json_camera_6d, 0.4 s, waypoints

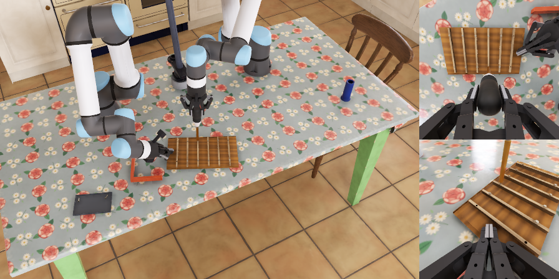R -178 50 1810, 59 6 81, 66 54 -52, 0. L -54 -119 1730, -1 70 71, -100 1 -3, 36. Camera 2151, -1 -68 -73
{"right": {"position": [-0.178, 0.050, 1.810], "rotation": [0.467, -0.838, -0.280, 0.661, 0.542, -0.519], "gripper": 0.000}, "left": {"position": [-0.054, -0.119, 1.730], "rotation": [0.028, 0.711, -0.703, -1.000, 0.012, -0.027], "gripper": 0.036}}

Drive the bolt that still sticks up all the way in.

{"right": {"position": [-0.178, 0.052, 1.813], "rotation": [0.460, -0.841, -0.285, 0.662, 0.539, -0.521], "gripper": 0.000}, "left": {"position": [-0.054, -0.113, 1.736], "rotation": [0.022, 0.712, -0.701, -1.000, 0.011, -0.020], "gripper": 0.027}}
